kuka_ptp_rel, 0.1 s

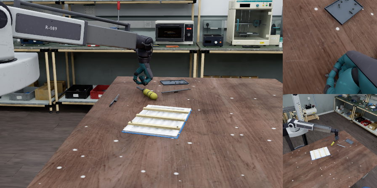R joints -54 80 275 8 -73 28, 446 642 791, -58 -10 -81, 71 42 -56, 0, tips 18 43 102, 20 54 102, 7 33 72, -8 29 65, -17 31 58. Torso joints 645. Base. Camera 604 -920 1165, -8 96 -26, 100 9 0

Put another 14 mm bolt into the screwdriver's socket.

PTP_REL {A1 -0.21, A2 -0.07, A3 8.3, A4 0.34, A5 -1.48, A6 0.40}
